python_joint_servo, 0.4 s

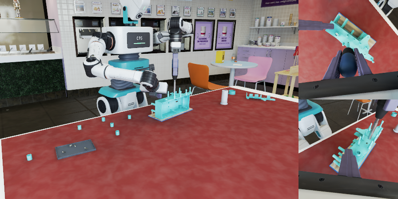R joints 62 41 -66 65 -54 94 -97, 453 -149 132, -40 75 -53, 89 46 -2, 0. L joints 102 1 -89 70 -80 95 -70, 477 -48 249, 1 0 -100, -65 76 0, 35. Torso joints 348. Base. Camera 1193 -997 462, -66 69 -30, 72 69 -1
right.servo_j([1.075, 0.713, -1.148, 1.140, -0.939, 1.637, -1.686])
right.gripper.move(0.000)
left.servo_j([1.775, 0.014, -1.546, 1.223, -1.397, 1.664, -1.220])
left.gripper.move(0.035)
torso.move(0.348)
base.move(0.000, 0.000, 0.000)

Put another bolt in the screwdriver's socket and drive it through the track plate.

right.servo_j([1.154, 0.811, -1.175, 1.215, -0.930, 1.671, -1.359])
left.servo_j([1.807, 0.003, -1.526, 1.195, -1.378, 1.699, -1.231])
left.gripper.move(0.025)
